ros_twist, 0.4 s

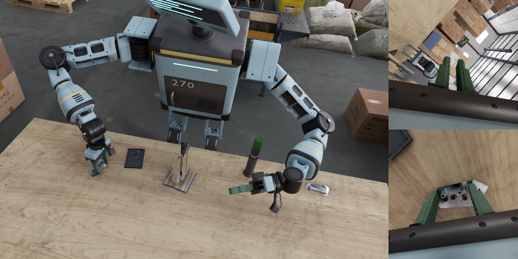R 367 -340 19, 0 0 -100, 98 -17 0, 54. L 513 214 212, 37 -93 -10, 50 11 86, 13. Base. Camera 1119 129 1007, -73 -8 -67, -18 98 8

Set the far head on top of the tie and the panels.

right_twist: {linear: {x: 0.000, y: 0.001, z: -0.010}, angular: {x: 0.00, y: 0.00, z: 0.00}}
right_gripper: {position: 0.054}
left_twist: {linear: {x: 0.000, y: 0.000, z: 0.000}, angular: {x: 0.00, y: 0.00, z: 0.00}}
left_gripper: {position: 0.013}
cmd_vel: {linear: {x: 0.000, y: 0.000}, angular: {z: 0.000}}
